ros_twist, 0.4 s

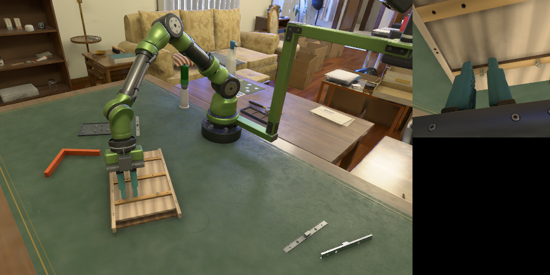R 492 117 812, 13 27 -95, -91 42 0, 20. Camera 721 629 1331, -60 -60 -53, -73 69 5

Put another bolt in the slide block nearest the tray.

twist: {linear: {x: -0.027, y: -0.079, z: 0.049}, angular: {x: -0.21, y: 0.10, z: -0.02}}
gripper: {position: 0.010}
